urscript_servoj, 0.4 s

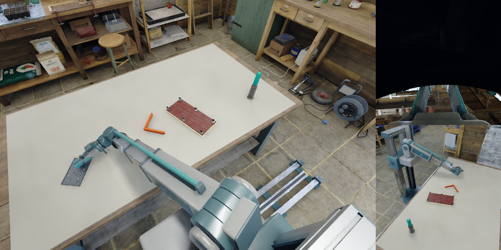R joints -15 65 135 132 76 -71 70, 675 389 30, -6 94 -34, -100 -6 0, 10. Torso joints 680. Base. Camera 18 130 902, 51 -33 -79, -54 -84 0
servoj([-0.2691, 1.1422, 0.135, 0.132, 1.3279, -1.2391, 1.2182])
rq_move(228)
set_torso([0.680])
set_base([0.000, 0.000, 0.0000])

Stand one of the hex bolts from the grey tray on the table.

servoj([-0.2678, 1.1374, 0.138, 0.135, 1.3260, -1.2454, 1.2115])
